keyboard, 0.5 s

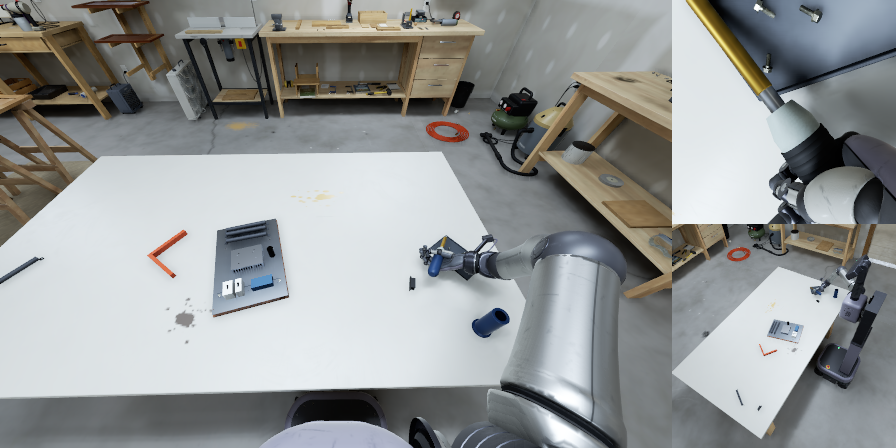R 278 596 411, -77 -12 62, -21 97 -8, 0, tips 14 56 98, 18 61 105, 4 32 101, -11 45 102. Base. Head 0 50. Camera 1421, 0 76 65, 100 0 0

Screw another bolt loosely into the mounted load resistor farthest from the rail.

> d2 r1 w1 middle -1 0 0 ring 0 -1 -1
